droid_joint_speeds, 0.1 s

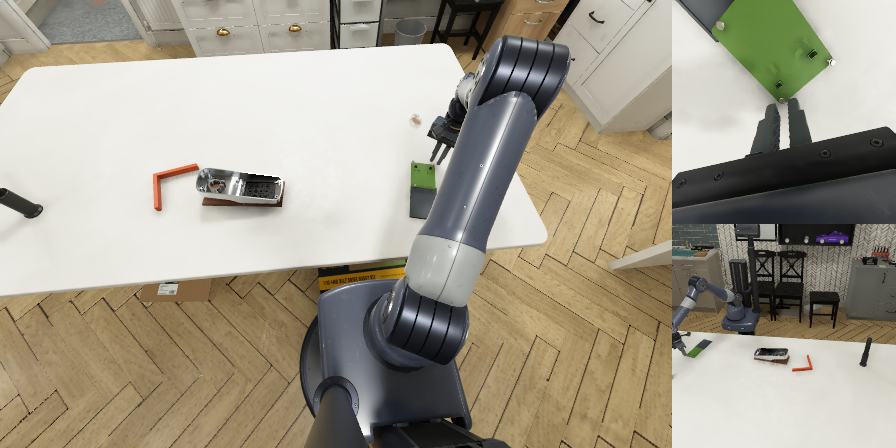R joints 26 58 63 3 68 -167, 547 -226 28, -9 10 -99, 64 77 2, 12. Torso joints 430. Base. Camera 5 146 676, 46 -4 -88, -10 -100 0

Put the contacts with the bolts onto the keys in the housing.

[0.01, -0.14, -0.03, 0.00, 0.17, 0.00, 0.89, 0.000, 0.000, 0.000, 0.00]
